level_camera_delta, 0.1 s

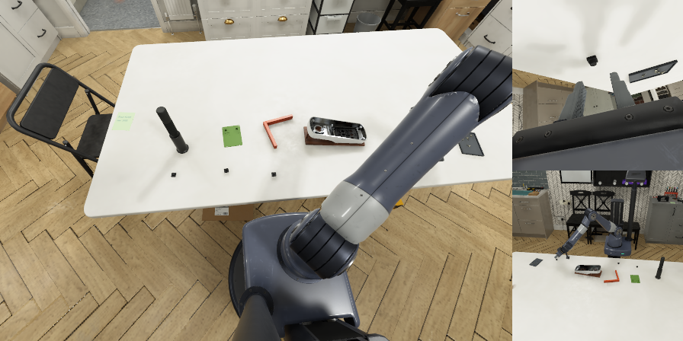R 664 624 401, 67 72 -17, 25 0 97, 39. Base. Camera 676, 0 88 47, 100 0 0

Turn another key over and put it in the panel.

R501502500500500499497
